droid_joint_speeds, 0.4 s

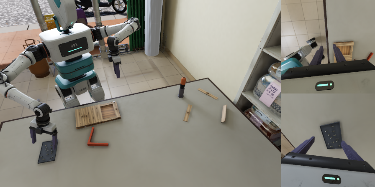R joints 87 55 -104 83 -105 82 81, 502 -449 823, -1 -30 -95, 77 61 -20, 118. L joints 111 44 -100 114 -74 88 141, 400 171 993, 1 0 -100, 95 -31 0, 43. Torso joints 347. Base. Camera 1353 -382 1761, -58 47 -66, 64 77 -2

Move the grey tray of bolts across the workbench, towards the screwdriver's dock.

[-0.08, 0.11, 0.24, -0.44, 0.61, -0.19, -1.45, 0.08, 0.00, 0.00, 0.00, 0.00, 0.00, 0.00, 0.00, 0.66, 0.000, 0.000, 0.000, 0.000]
